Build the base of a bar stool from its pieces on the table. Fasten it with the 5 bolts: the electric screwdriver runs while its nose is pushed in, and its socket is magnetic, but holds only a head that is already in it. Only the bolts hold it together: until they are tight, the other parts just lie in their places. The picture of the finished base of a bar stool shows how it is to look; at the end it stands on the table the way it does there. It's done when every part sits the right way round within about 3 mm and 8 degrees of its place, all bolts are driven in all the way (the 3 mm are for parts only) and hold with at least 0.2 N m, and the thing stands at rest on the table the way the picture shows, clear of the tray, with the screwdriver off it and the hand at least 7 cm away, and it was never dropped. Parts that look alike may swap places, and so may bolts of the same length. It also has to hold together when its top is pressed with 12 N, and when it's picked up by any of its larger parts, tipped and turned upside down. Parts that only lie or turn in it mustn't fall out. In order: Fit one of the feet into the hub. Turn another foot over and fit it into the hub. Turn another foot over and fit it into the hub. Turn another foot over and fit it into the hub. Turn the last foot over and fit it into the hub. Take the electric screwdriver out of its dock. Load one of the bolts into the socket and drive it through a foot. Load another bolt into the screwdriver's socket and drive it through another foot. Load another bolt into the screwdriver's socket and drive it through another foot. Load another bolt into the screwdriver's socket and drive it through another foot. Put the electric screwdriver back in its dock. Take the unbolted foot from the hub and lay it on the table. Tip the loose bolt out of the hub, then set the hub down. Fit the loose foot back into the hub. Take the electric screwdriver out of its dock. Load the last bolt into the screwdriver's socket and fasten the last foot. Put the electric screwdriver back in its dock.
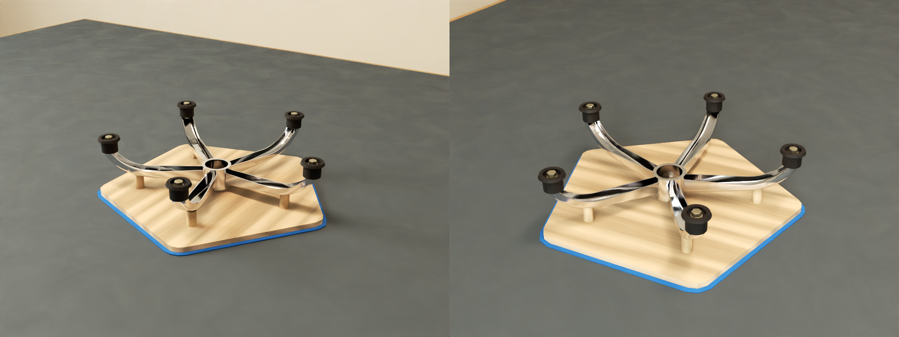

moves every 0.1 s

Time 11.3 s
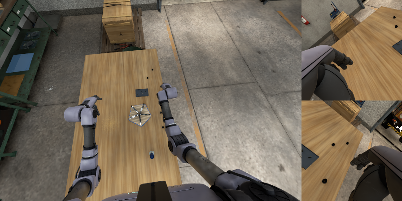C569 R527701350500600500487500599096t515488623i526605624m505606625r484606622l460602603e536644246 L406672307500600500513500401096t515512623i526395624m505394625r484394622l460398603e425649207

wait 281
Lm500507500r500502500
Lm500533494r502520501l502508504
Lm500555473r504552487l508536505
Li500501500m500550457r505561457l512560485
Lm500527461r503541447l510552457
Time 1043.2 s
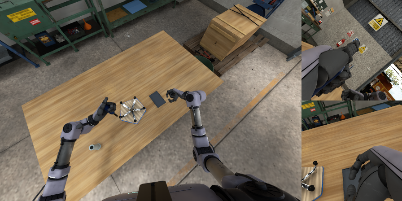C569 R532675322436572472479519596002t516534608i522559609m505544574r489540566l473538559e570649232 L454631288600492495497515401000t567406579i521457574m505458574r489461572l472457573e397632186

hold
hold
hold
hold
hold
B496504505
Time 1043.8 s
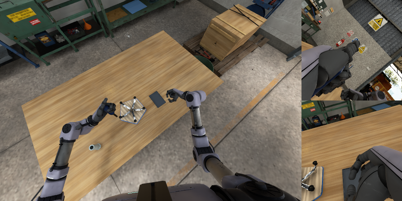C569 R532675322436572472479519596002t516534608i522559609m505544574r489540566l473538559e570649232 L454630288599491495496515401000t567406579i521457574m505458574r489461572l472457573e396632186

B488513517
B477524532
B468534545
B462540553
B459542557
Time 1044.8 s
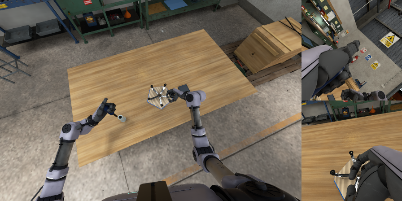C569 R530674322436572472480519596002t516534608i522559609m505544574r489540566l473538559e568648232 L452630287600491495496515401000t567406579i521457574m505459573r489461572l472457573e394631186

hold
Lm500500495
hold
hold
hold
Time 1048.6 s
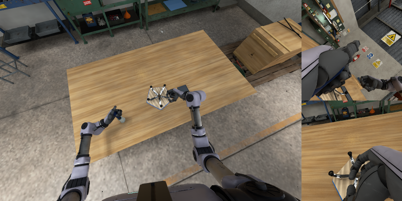C570 R532678319436572472479519596002t516534608i522559609m505544574r489540566l473538559e570651229 L453671286600492495496516401000t567406579i521457574m505459573r489461572l472457573e415647192

hold
hold
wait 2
L500501500
L500503500
L499504500
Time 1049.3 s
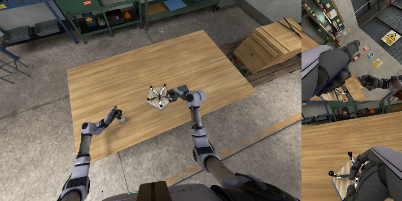C570 R532678319436572472479519596002t516534608i522559609m505544574r489540566l473538559e570651229 L453672286600492495496516401000t567406579i521457574m505459573r489461572l472457573e416647193

L499504500
L500504500
L501504499
L500504499
L500505499
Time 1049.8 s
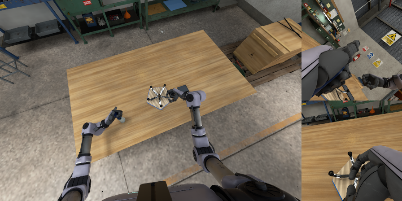C570 R532678319436572472479519596002t516534608i522559609m505544574r489540566l473538559e570651229 L453674286600492495496516401000t567406579i521457574m505459573r489461572l472457573e416648194

L500504500
L501504501
hold
L500499500
L500499501
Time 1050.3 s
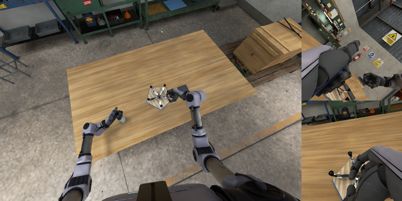C570 R532678319436572472479519596002t516534608i522559609m505544574r489540566l473538559e570651229 L453676286600492495497516401000t567406579i521457574m505459573r489461572l472457573e417648194

L500499501
hold
hold
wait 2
L500500501i500500498m500499497r500499498
Li500494509m500494512r500494511l499495506
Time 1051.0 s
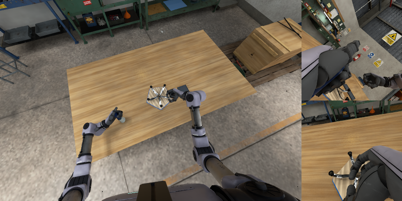C570 R532678319436572472479519596002t516534608i522559609m505544574r489540566l473538559e570651229 L453676286600492495497516401000t567406579i521457574m505459573r489461573l472457573e417648194

Li501478525m500475531r499478526l497486514
Li502466528m500459535r497464530l496478516
Li502473518r498469521l497484510
Li501486506m500480508l498491504
Li501493502m500493502r499493502l499495501
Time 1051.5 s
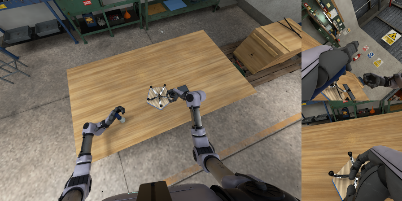C570 R532678319436572472479519596002t516534608i522559609m505544574r489540566l473538559e570651229 L453676286600493495496516401000t565404579i524424604m505418611r486424606l468435590e417648194

Ll499496501
Lt499500501
hold
Li500499500
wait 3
L499500501
L497500502t499499499
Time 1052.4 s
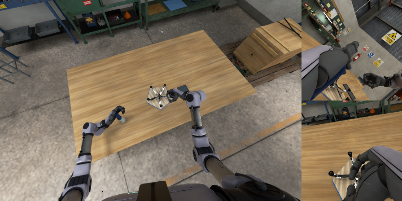C570 R532678319436572472479519596002t516534608i522559609m505544574r489540566l473538559e570651229 L453676286600493495496516401000t564405580i524420605m505416611r486422606l467432591e417648194

L491501503
L485501505t500499499
L479503507
L475504508
L471504507t500501500
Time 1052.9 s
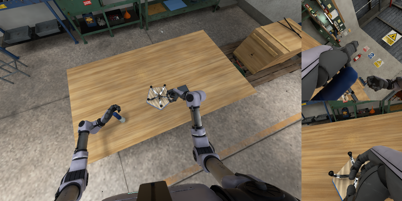C570 R532678319436572472480519596002t516534608i522559609m505544574r489540566l473538559e570651229 L443677289600493495496516401000t564404579i524420605m505416611r486422606l467432591e413646200

L467502504
L466502502
L470501500
L479501500
L487501500
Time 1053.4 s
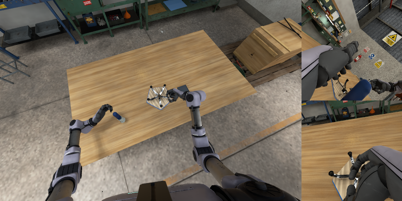C570 R532678319436572472480519596002t516534608i522559609m505544574r489540566l473538559e570651229 L428678290600493495496516401000t564405579i524420605m505416611r486422606l467432591e406642208

L494501500
hold
hold
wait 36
Rt500499500i500501500
R502500499t500496500i500504500
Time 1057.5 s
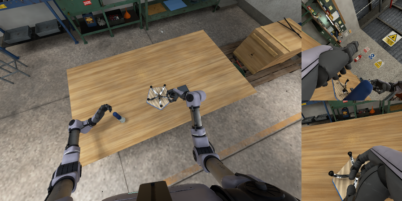C570 R532678319436572472479519596002t516534608i522559609m505544574r489540566l473538559e570651229 L427678290600493495496516401000t564405579i524420605m505416611r486422606l467432591e405641209

R505500498t500492500i501508500
R514499496t500490501i501510500
R524498493t500489500i501511500
R535497490t500492501 L501500500
R541497487t500496500
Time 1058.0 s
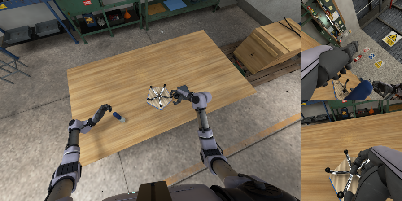C570 R541677316436572472480519596022t516521609i523573609m505544574r489540566l473538559e582650225 L427678290600493495496516401000t564405579i524420605m505416611r486422606l467432591e405641209

R543497486
R543498486
R539498488
R533498490
R524498492
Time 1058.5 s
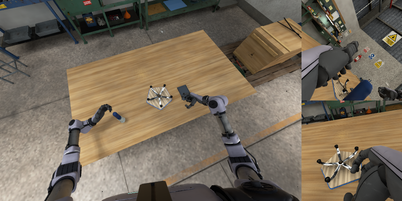C570 R562676310436572472479519596024t515520609i523574609m505544574r489540566l473538559e609638218 L428678290600493495496516401000t564405579i524420605m505416611r486422606l467432591e405641209

R514499495
R506500498
hold
hold
hold
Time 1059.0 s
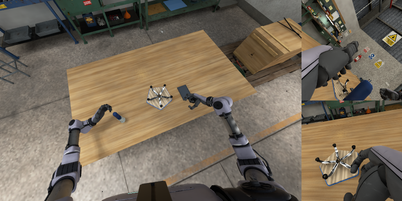C570 R566675309436572472479519596024t515520609i523574609m505544574r489540566l473538559e614634217 L428678290600493495496516401000t564405579i524420605m505416611r486422606l467432591e405641209

hold
hold
hold
hold
hold
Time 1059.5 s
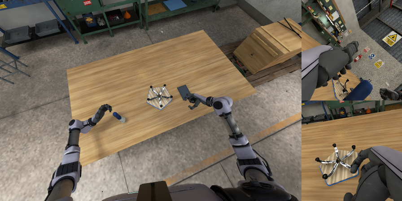C570 R566675309436572472479519596024t515520609i523574609m505544574r489540566l473538559e614634217 L428678290600493495496516401000t564405579i524420605m505416611r486422606l467432591e405641209

done
